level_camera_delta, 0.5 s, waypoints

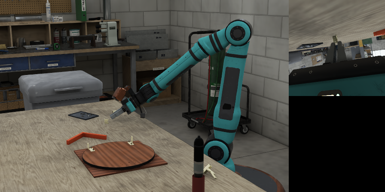R -175 606 2129, -85 51 -14, 16 0 -99, 6. Camera 644, 0 23 97, 100 2 0

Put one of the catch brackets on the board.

R494504498500500501502
